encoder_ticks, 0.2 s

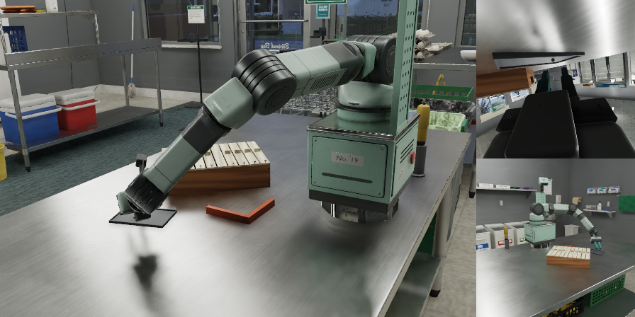R joints -77 87 -36 66 -29 49 -54, 467 349 42, 72 -49 -50, 56 83 0, 24. Camera -332 1118 513, 51 -80 -31, -85 -53 -3
1173,3034,1638,2804,1716,2603,1437,24

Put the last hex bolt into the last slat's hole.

1174,3038,1638,2799,1716,2604,1438,12
